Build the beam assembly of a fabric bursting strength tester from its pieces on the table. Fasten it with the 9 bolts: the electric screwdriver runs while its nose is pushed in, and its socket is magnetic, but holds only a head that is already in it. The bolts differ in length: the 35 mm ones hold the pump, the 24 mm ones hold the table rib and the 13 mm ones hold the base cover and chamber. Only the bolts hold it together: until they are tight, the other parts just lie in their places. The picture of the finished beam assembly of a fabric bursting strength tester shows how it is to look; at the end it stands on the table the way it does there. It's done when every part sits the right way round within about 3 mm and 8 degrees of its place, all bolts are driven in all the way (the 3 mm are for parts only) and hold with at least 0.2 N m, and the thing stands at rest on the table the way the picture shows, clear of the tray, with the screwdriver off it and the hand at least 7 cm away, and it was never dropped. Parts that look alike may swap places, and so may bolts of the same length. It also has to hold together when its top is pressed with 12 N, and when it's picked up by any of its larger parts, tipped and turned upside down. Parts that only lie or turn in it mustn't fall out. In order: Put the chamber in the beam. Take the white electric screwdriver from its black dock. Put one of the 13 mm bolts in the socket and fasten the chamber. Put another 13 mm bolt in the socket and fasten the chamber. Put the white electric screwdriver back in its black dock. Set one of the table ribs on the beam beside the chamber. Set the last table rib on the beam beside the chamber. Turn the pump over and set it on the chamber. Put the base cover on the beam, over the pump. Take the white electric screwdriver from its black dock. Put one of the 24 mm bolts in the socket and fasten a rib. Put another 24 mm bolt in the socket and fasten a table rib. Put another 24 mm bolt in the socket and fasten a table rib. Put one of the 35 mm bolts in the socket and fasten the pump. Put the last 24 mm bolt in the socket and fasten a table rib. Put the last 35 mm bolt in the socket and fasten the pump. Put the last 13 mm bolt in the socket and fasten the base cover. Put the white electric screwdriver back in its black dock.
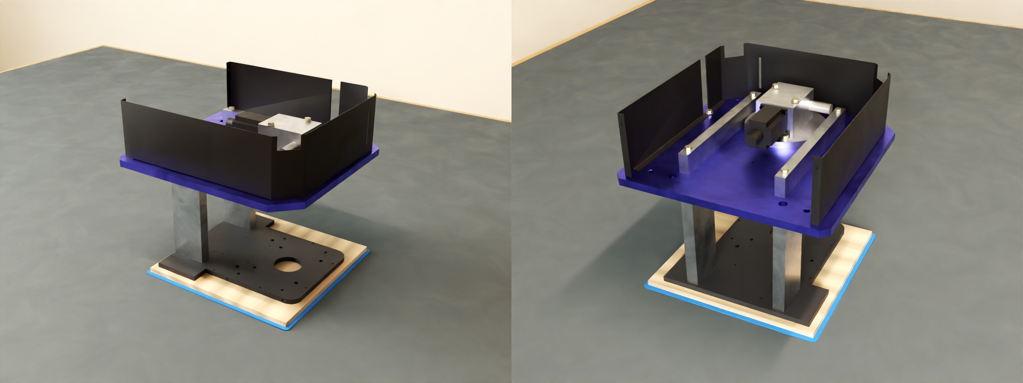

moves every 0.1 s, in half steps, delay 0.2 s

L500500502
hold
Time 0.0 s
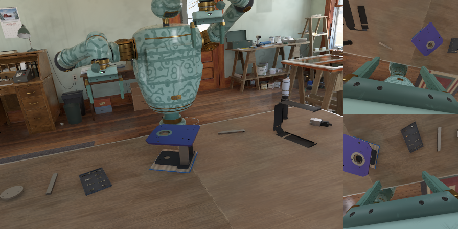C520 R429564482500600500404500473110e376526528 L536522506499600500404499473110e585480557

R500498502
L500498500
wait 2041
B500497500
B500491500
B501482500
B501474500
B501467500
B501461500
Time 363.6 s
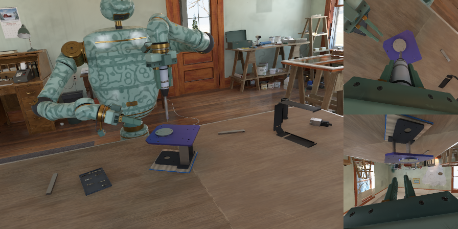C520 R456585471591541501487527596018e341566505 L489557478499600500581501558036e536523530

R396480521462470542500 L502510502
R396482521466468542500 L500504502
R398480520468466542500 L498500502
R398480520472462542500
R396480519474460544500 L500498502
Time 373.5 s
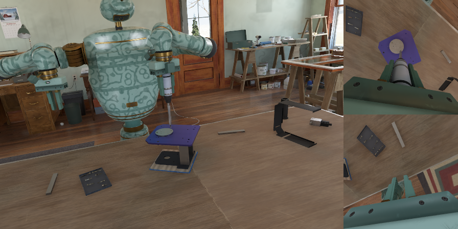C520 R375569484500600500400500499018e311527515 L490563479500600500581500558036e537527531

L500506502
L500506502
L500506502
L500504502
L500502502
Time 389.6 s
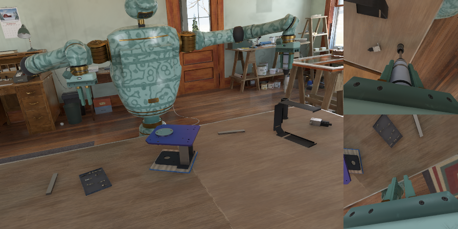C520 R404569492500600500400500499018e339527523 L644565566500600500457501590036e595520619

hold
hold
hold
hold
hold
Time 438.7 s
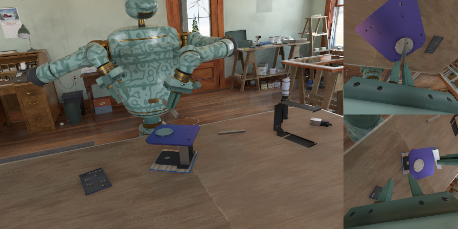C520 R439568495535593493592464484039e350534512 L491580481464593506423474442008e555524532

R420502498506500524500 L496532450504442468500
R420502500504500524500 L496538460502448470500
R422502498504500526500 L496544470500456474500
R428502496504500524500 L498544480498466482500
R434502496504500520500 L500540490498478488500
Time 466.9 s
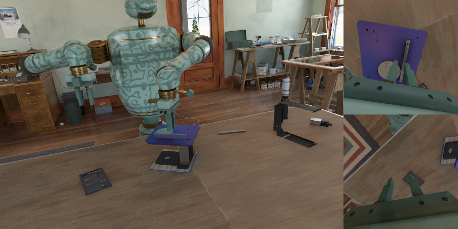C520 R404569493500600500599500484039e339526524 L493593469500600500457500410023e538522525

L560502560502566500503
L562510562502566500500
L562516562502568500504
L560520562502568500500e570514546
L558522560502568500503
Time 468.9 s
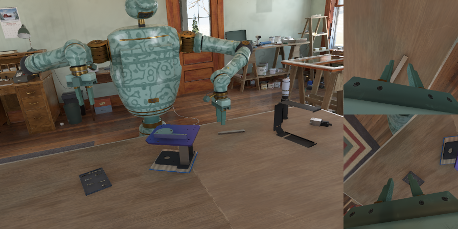C520 R404569493500600500599500484039e339526524 L552621529500600501481499598036e593539583

L504522504498512500500
L502510500
hold
L498500502
hold
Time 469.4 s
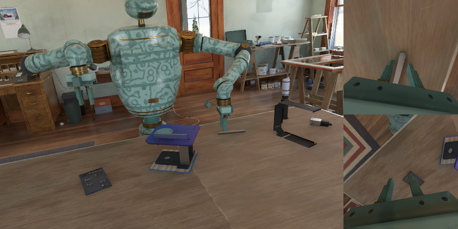C520 R404569493500600500599500484039e339526524 L554628531500600500496500600036e593541584

hold
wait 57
L500500500
L500506500
L500512500
L500516502
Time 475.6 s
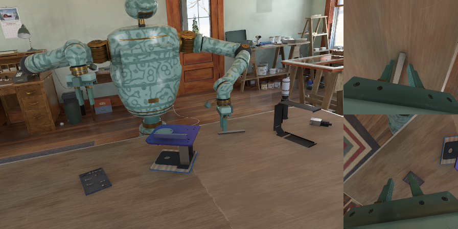C520 R404569493500600500599500484039e339526524 L554629531500600500496500600036e593542584

L500516502
L502514500
L502510500
L500508500
L500506500
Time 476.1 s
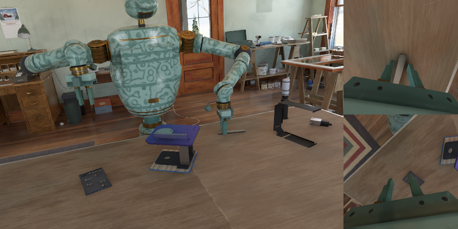C520 R404569493500600500599500484039e339526524 L554633531499600500496500600036e592543583

L500504500
hold
hold
L500500500500500500464
hold
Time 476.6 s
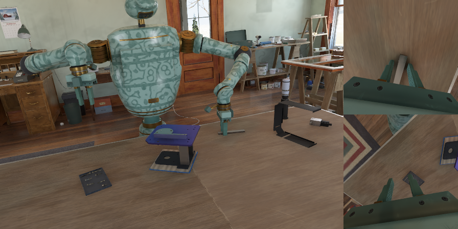C520 R404569493500600500599500484039e339526524 L554634531500600500496500600036e592544583

hold
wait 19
L500498502
R508498502498500498500 L500494502
R520496504498500494503 L500486502
R538494508498500490500 L498474500500498500500
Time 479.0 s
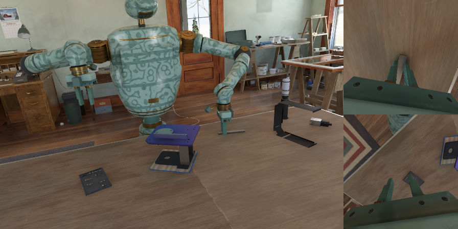C520 R404569493501600500599499484039e339526524 L554634531499600500496500600017e592544583

R556492512498500484494 L496460498502494502500
R570492516496500480500 L486446494504486506500
R576490518496500476497 L472434486504478512500e506472492
R580490518496500474500 L456430478506468518500
R582490516496500474500 L442430470508460522500
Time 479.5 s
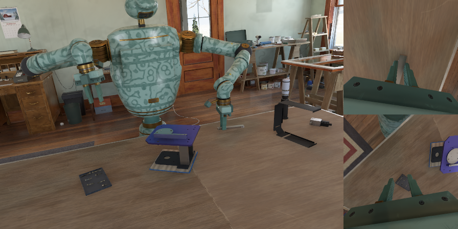C520 R418568496514599497598486484033e343528518 L552624530496600501488498599017e593539583

R582492514496500474500 L426434462512456524500
R580494514496500474496 L418440456514456524500
R580496514496500474500 L412446454516456524500
R582498518496500472500 L408448452518454526500
R584498516496500472500 L408450452520456524500
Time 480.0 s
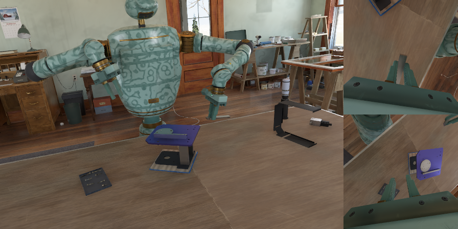C520 R440566500536593494592463485029e352534511 L533606520474596505453482587017e590535572

R584500512494500474500 L410450450522458524500
R582506510494500474500 L410452450524458524500e464490440
R580510510496500474500e546560494 L410454452526460522500
R574516508496500476500 L408454452528460522500
R566522504496502478500 L408456452528462522500
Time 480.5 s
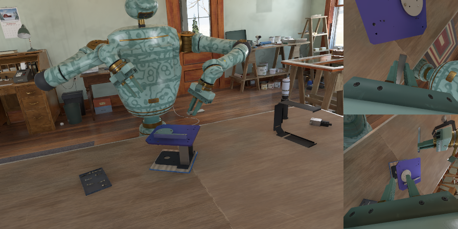C520 R466567504559580490579440487029e364546506 L506592505448585510429450550017e581533555

R552524502496502484500 L418464454526466520500
R540524500498500488500 L430468460526470516500
R524518498 L450476472520480512500
R510510500498500498500 L470486484510488508500
L484494492504492504500
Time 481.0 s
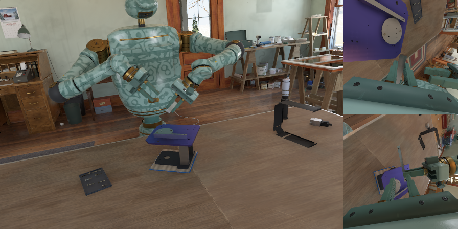C520 R478572504569572489571430487029e372558507 L486583494433573512429431516017e569534543

hold
hold
hold
R500500500
hold
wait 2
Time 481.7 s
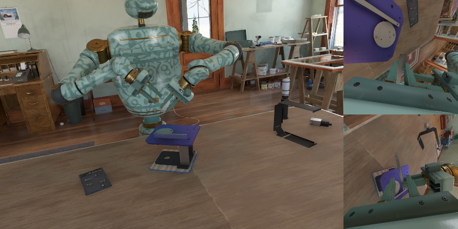C520 R479573504569571488570430488029e372559507 L484582493430571511430429511017e568534542

hold
hold
L500498502502500502500
hold
L500498500500500500500
hold
L500498502
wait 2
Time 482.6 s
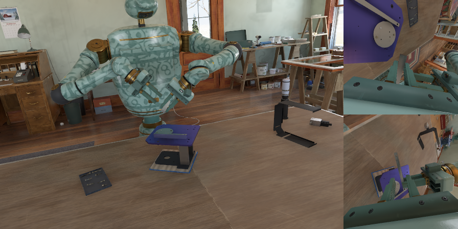C520 R479573504569571488570430488029e372559507 L484582493430570512430429511017e568534542

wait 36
R500500502
R504504500
R510510500
R518516500
R520520498502500500500
R520520498
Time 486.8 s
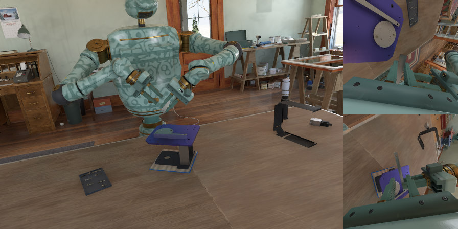C520 R481576504569571488570430488029e375560507 L484582493430570512430429511017e569534542

R520518498
R516514498
R510510498
R506508500
R504506498500500498500
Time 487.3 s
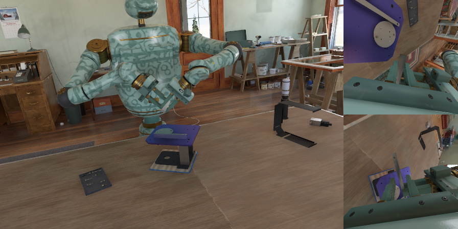C520 R486580503569571489570430487029e379564508 L484582493430570512430429511017e569534542

R504504498
hold
hold
R500500502500500500471
hold
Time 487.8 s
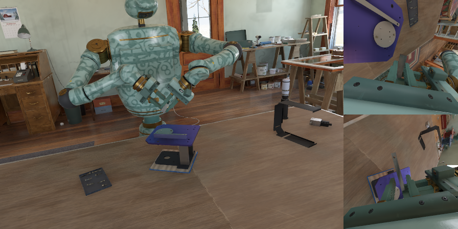C520 R487581502570571489570429487029e379565508 L484582493430570512431429511017e569534542

hold
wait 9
L500498500500500500522
hold
hold
hold
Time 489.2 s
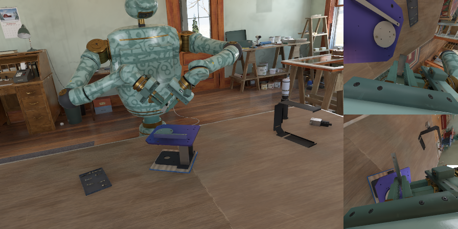C520 R487582502570571489570430487008e379565508 L484582493430570512430429511031e568534542

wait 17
L502498502
R500496502 L504494500
L508488500
L512484500
L520478500
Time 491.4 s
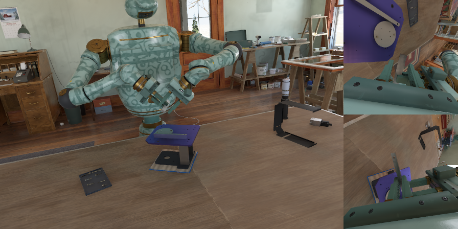C520 R487581503570571489570430487008e379565508 L485581492430570512430429511039e569534542

L530474500500500498500
R498496500 L540472504498500492500
R494494502 L548470510498502488500
R482488500506504504500 L556472516498502484500
R464482494512512506500 L564476526498500480500
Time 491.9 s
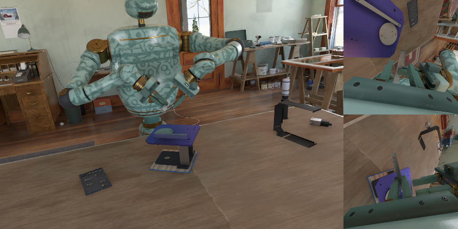C520 R486581503570571489570430487008e379564508 L494574493434574511427433512039e574528546

R444478488520522510500 L568480536496500478500e538456540
R426478480530532516500 L570486542496500478500
R414482470536540520500 L570488544498500478500
R406492456536546522500 L572490546498500476500
R402500448536550522500 L570494548498502476500
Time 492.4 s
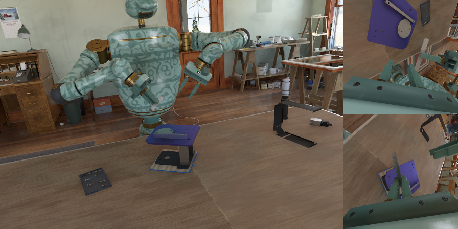C520 R472576499560579490571441461008e368553506 L511569501447585508416447513039e584518557

R400506448534552522500 L568496552498502476500
R400510446532554524500 L570498552496500476500
R404514444528556526500 L570500552498500476500
R408518444526558526500 L568500552498502476500
R408520444522558524500 L566502552498502476500
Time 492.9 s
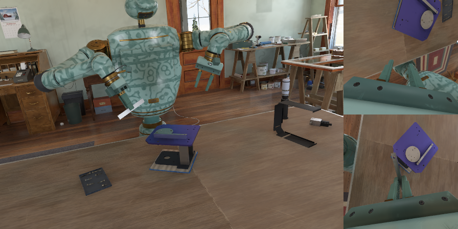C520 R443578483536593494545477413008e356540509 L532568516469595504406469515039e592514573

R406520444518558526500 L564504552498500476500
R408522444516560528500 L564504554498500476500
R414522448514558526500 L562504552498500478500
R422520454510550522500 L556506546498500480500
R434516462506540518500 L546504538498500484500
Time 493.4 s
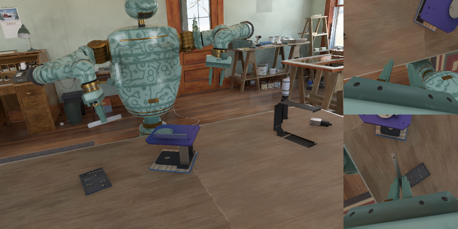C520 R419584468511599499494500400008e353535510 L550569530490599501402490515039e596514589

R456510472502528514500 L532502526500500488500
R476504484500516510500 L518500516
R490500492
R498500498500502500500 L502498502500500498500
hold
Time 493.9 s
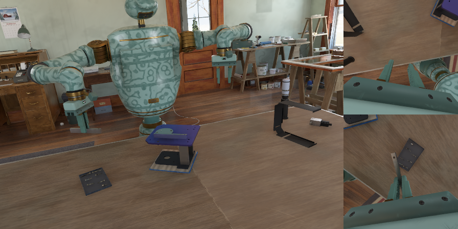C520 R408587461500600500471500404008e353534509 L557570536499600500401499516039e597516597

R500498502
hold
hold
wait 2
B500505500
B500512500
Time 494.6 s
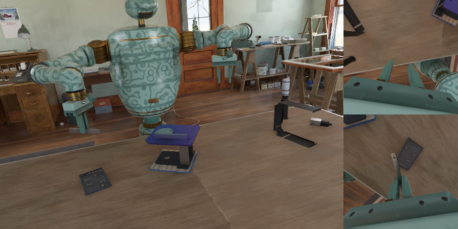C520 R408587461500600501471501404008e353534509 L557570536500600500401500515039e597516597

L504502502 B500519500
B500527500
B500534500
B500540500
B500546500
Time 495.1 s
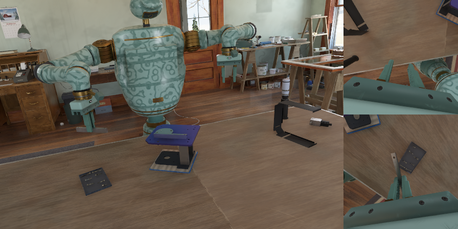C520 R420587464501600501471501404008e365534512 L569570539500600500401500516039e609516600

B500550500
B500554500
B500557500
B500557499
B500557499
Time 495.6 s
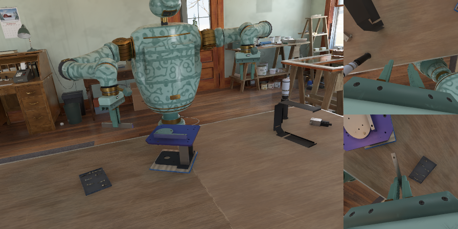C520 R444587471500600501471501404008e392534520 L593570546500600500401500516039e636516608

B500557500
B500555500
B500551500
B500547500
B500541500
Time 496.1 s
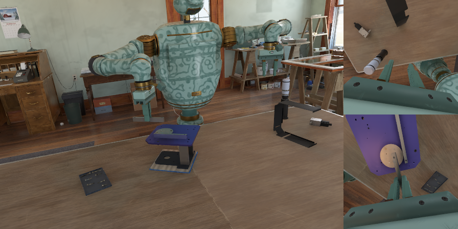C520 R474587479500600501471501404008e422534528 L623570554499600500401499516039e665516616

B500537500
B500530500
B500522500
B500514500
R494500500 B500507500
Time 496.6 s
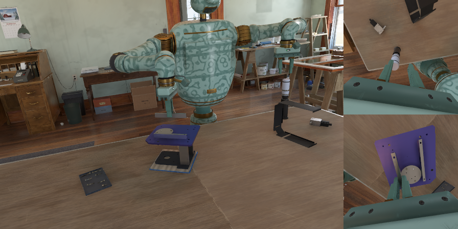C520 R495587485500600500471500404008e439534533 L644570560499600500401499516039e683516621

hold
hold
hold
hold
hold
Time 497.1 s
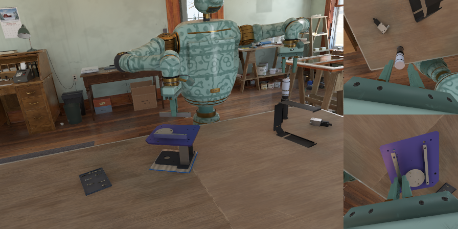C520 R496587485500600501471501404008e441534534 L645570560500600500401500516039e685516621

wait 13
R500504500
R500512500
R500524502
R500532502
R500534500
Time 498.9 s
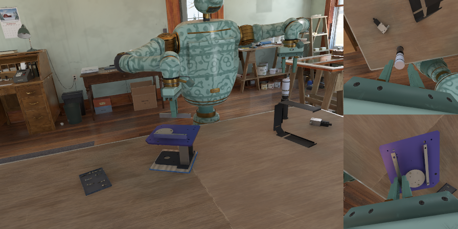C520 R496589485500600501471501404008e441535534 L645570560500600500401500516039e685516621

R500532500
R498524500
R498512500
hold
R500500502
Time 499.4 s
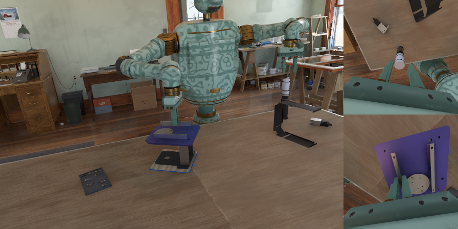C520 R495598485500600501471501404008e441539534 L645570560500600500401500516039e685516621

hold
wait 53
R498500502
R498502502
R500504502
R500506500
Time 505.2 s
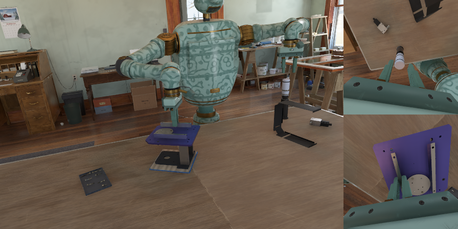C520 R495599486500600501471501404008e441539535 L645570560500600500401500516039e685516621

R500506500
R502504500
R502502500
R500502498
hold
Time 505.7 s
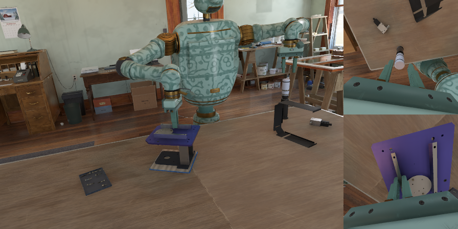C520 R496601485500600501471501404008e442540534 L645570560500600500401500516039e685516621

R500500498
R500500500
R500500502
R500500504
R500500504
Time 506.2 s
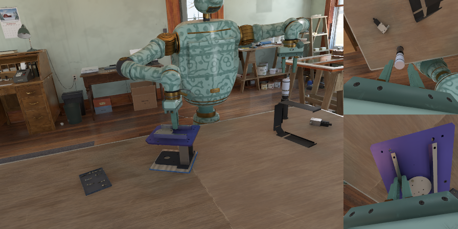C520 R496601485501600500471501404008e442540534 L645570560500600500401500516039e685516621

R500500504
R498500502500500500500
R498500500
hold
R500500500
hold
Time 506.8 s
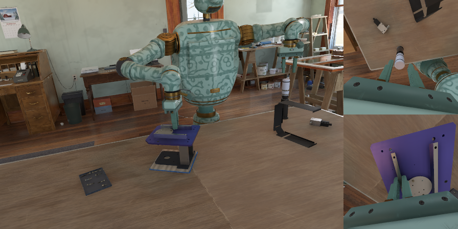C520 R495601485500600501471501404008e442540534 L645570560500600500401500516039e685516621

hold
R500502502
hold
hold
hold
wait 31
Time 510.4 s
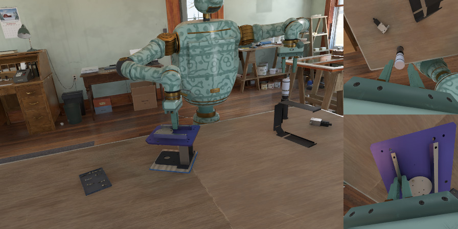C520 R495602485500600500471500404008e442540534 L645570560500600500401500516039e685516621

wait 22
R500502500500500500514
R500502500500500500510
hold
hold
hold
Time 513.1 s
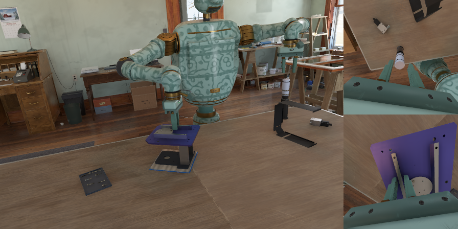C520 R496602485500600500471500404018e442540534 L645570560500600500401500516039e685516621

hold
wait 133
R500496502 L506504496500496500500
R500494502 L514512490500490500500
R498486502 L526526478500482500500
R498476502 L540538466500474500505
